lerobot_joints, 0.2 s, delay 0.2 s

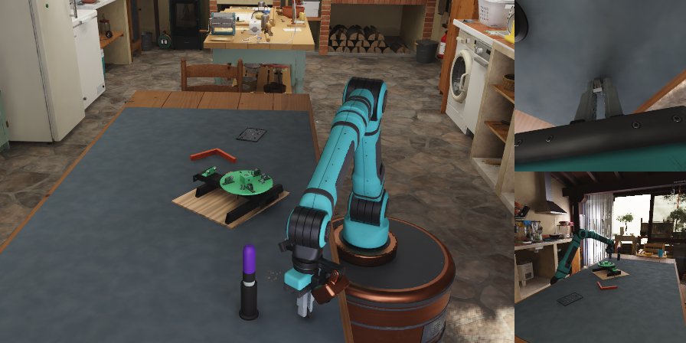R joints -72 26 83 1 70 -70, 323 797 23, -2 1 -100, -62 -78 0, 12. Base. Camera 379 1782 846, 6 -90 -43, -100 -7 1
{"j1.pos": -71.5, "j2.pos": 26.4, "j3.pos": 83.2, "j4.pos": 0.9, "j5.pos": 70.2, "j6.pos": -70.4, "grip.pos": 11, "forward.pos": 0.0, "left.pos": 0.0, "turn_left.pos": 0.0}

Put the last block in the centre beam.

{"j1.pos": -71.5, "j2.pos": 26.5, "j3.pos": 83.4, "j4.pos": 1.0, "j5.pos": 69.8, "j6.pos": -53.3, "grip.pos": 6, "forward.pos": 0.0, "left.pos": 0.0, "turn_left.pos": 0.0}
